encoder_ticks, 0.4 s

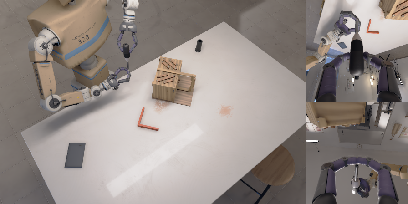R joints 33 38 -88 104 30 19 -49, 365 -9 970, 44 87 22, -89 45 1, 0, tips 0 -6 129, 0 6 130. L joints 120 21 -85 113 -59 12 38, 362 -11 1142, 21 -56 -80, 92 38 -2, 28, tips 0 22 145, 0 -23 146. Torso joints 507. Base. Camera 996 -780 2135, -28 47 -84, 85 52 0
2418,2481,1044,3229,2384,2260,1487,0,0,-6,129,0,6,130,3414,2289,1080,3338,1374,2181,2484,28,0,22,145,0,-23,146,507,0,0,2048

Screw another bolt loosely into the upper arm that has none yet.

2418,2483,1044,3231,2384,2259,1486,0,0,-3,126,0,3,129,3405,2293,1077,3347,1377,2170,2483,13,0,-5,133,0,18,124,507,0,0,2048
